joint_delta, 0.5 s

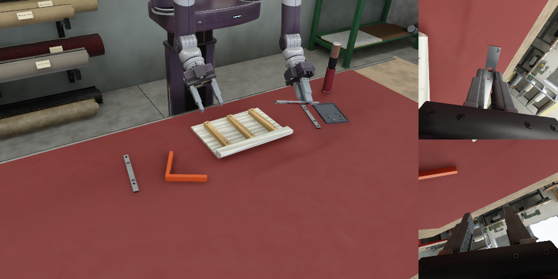R joints 13 42 27 107 -14 -49 17, 549 -262 975, 79 0 -61, 17 96 22, 52. L joints -11 52 27 88 -4 -38 -69, 608 75 933, 75 -19 -63, 66 18 73, 16. Torso joints 814. Base. Camera 1416 -736 1543, -72 39 -58, 47 88 1

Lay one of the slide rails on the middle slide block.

R520581508446241339765500 L553580534433269270510484
